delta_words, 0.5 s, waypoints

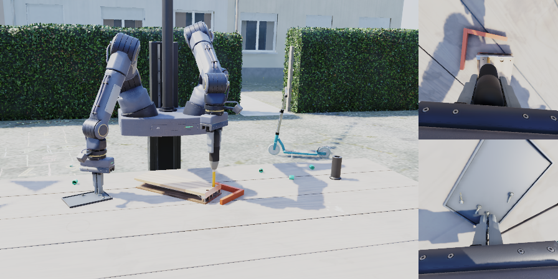R -385 523 1374, 0 100 0, -97 0 23, 2. L 24 358 1371, 1 100 0, -53 0 -85, 36. Base. Camera 538, 0 23 97, 100 -2 0

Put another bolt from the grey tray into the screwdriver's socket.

R right 2 tipaway 0 close 2 L left 1 down 5 tipaway 0 close 16 B500501500
